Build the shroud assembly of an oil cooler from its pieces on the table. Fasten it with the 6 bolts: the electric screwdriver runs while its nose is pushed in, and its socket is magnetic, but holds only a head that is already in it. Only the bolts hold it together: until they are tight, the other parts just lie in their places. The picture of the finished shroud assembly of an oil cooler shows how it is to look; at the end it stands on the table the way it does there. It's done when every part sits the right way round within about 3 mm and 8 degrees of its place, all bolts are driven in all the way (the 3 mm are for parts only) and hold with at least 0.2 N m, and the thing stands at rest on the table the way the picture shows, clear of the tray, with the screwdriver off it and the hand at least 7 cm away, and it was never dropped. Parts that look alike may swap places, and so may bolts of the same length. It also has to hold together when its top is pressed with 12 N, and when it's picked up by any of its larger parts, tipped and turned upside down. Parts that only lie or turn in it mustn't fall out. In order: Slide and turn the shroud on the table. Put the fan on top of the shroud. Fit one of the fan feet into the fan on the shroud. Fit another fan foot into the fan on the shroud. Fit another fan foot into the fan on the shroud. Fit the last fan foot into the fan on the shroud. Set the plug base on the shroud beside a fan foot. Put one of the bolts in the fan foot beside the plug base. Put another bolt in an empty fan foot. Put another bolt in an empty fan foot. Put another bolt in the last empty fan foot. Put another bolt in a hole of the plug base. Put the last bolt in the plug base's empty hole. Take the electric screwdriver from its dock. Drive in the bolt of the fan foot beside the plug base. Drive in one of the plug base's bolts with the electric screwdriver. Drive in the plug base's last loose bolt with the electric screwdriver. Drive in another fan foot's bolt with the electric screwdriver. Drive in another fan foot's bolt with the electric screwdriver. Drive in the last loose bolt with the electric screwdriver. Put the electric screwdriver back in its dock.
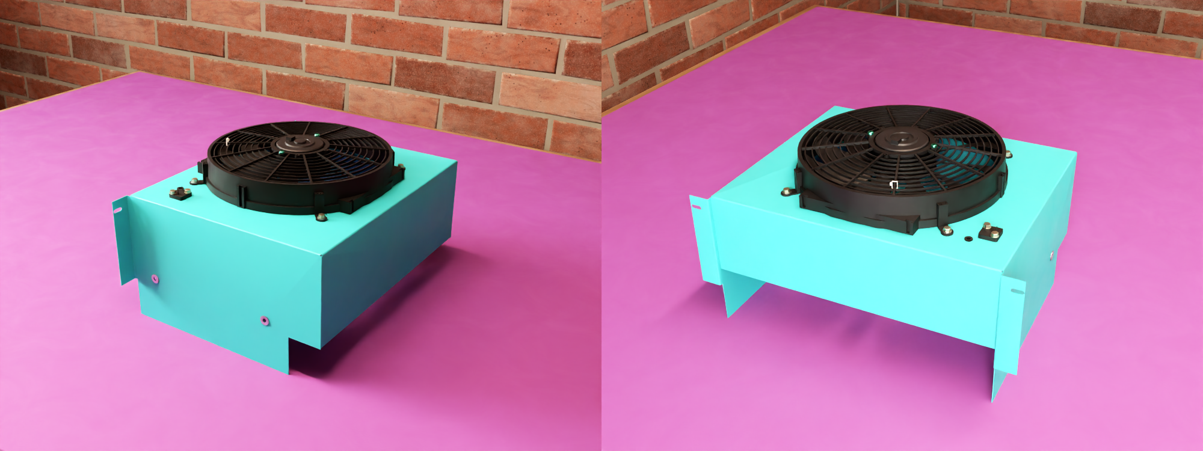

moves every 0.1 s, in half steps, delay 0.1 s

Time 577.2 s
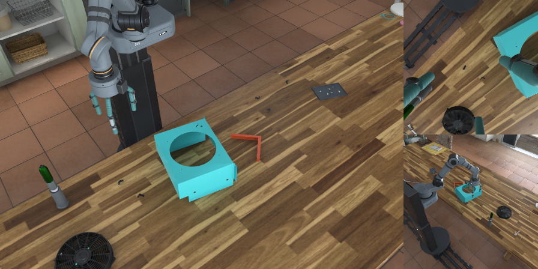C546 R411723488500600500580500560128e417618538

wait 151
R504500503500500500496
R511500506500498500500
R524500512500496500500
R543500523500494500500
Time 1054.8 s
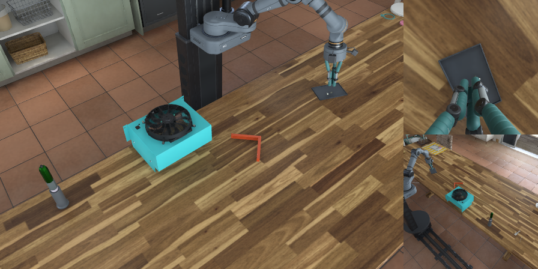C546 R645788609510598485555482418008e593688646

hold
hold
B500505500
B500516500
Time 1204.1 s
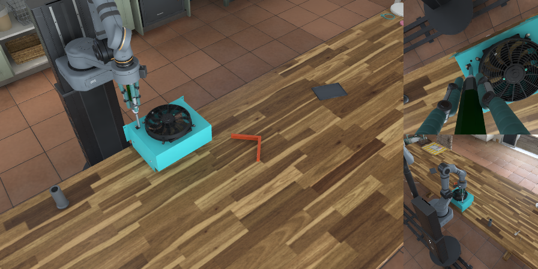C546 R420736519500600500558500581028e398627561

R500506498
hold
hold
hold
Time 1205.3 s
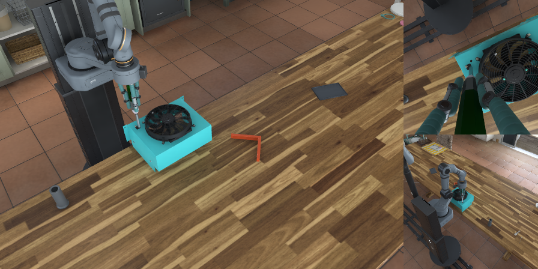C546 R420736520500600500558501581028e398627561

hold
hold
R500506498
hold
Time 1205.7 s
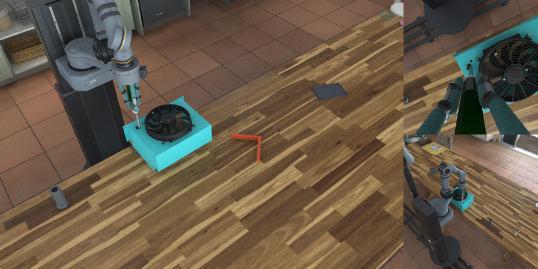C546 R420736519500600500558501581028e398627561

hold
hold
hold
hold
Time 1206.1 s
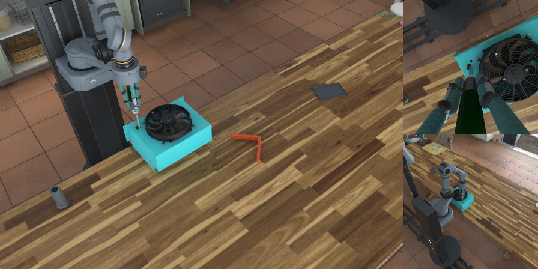C546 R420736519499600500558500581028e398627560

R500506500
hold
hold
hold
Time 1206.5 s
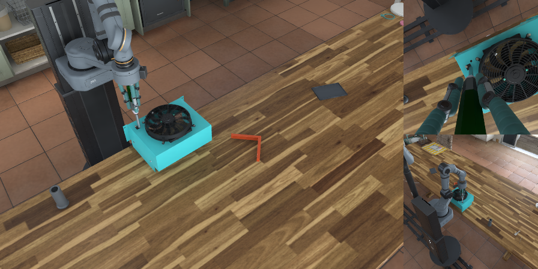C546 R420736520500600500558501581028e398627560

hold
hold
hold
R500506498
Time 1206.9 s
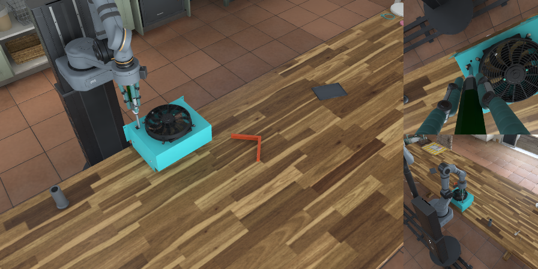C546 R420736519500600500558501581028e398627560

hold
hold
hold
hold
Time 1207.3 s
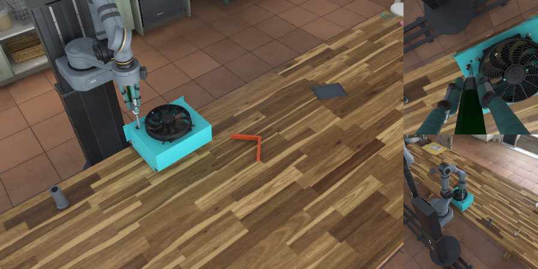C546 R420737519499600500558500581028e398627560

hold
hold
hold
hold
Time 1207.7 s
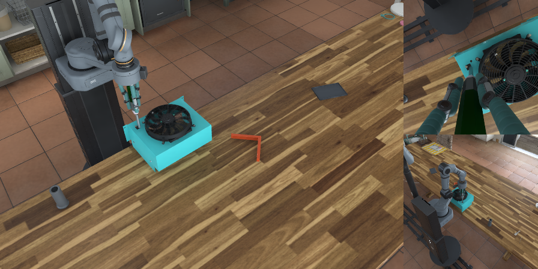C546 R420737519499600500557501582028e398627560

hold
hold
hold
hold
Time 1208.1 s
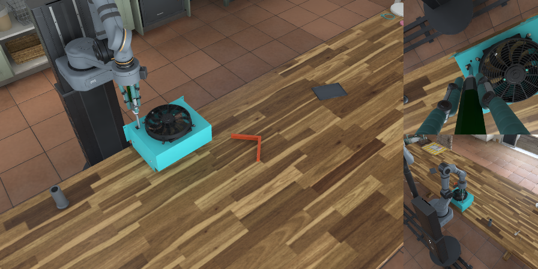C546 R420737519499600500558500581028e398627560

hold
hold
hold
hold
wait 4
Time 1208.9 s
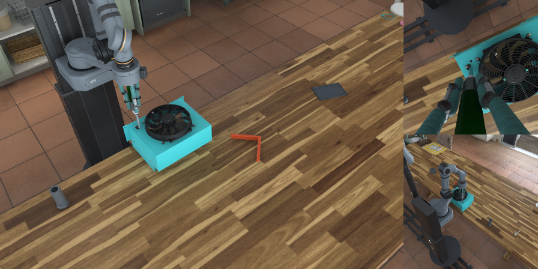C546 R420737519499600500558500581028e398627560

hold
hold
hold
hold
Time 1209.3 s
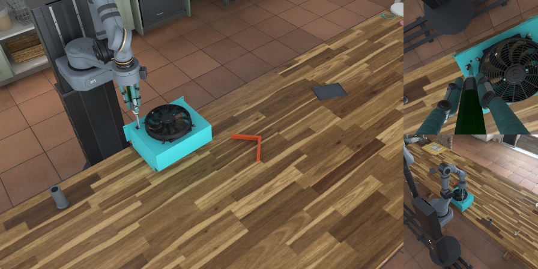C546 R420737519500600500558500581028e398627560

hold
hold
hold
hold
